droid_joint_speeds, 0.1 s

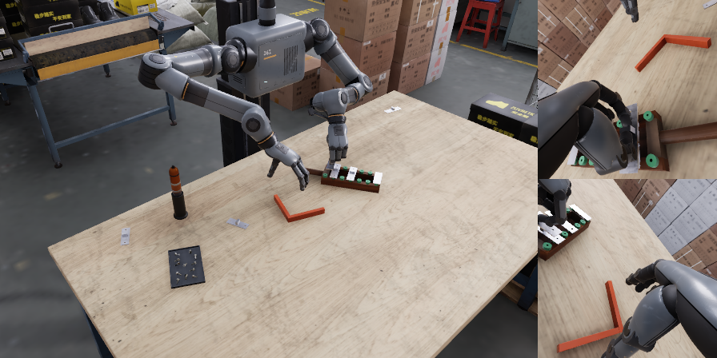R joints 17 101 -34 132 74 -34 21, 496 -289 133, 0 0 -100, 87 50 0, 96, tips 17 -13 122, 29 106 123, 6 107 125, -18 107 121. L joints 32 31 -58 122 21 -78 43, 466 -43 75, -1 1 -100, -82 57 1, 0, tips 17 -36 107, 25 -55 108, 6 -44 65, -13 -42 58. Torso joints 602. Base. Camera 1363 -1083 991, -62 51 -59, 64 77 -1

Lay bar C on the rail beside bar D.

[0.00, -0.01, 0.00, -0.01, 0.02, 0.00, -0.02, 0.00, 0.000, 0.000, 0.000, 0.000, 0.000, 0.000, 0.000, 0.000, 0.000, 0.000, 0.000, 0.000, -0.01, -0.01, -0.03, -0.04, -0.03, 0.03, 0.01, 1.00, 0.000, 0.000, 0.000, 0.000, 0.000, 0.000, 0.000, 0.000, 0.000, 0.000, 0.000, 0.000, 0.000, 0.000, 0.000, 0.00]
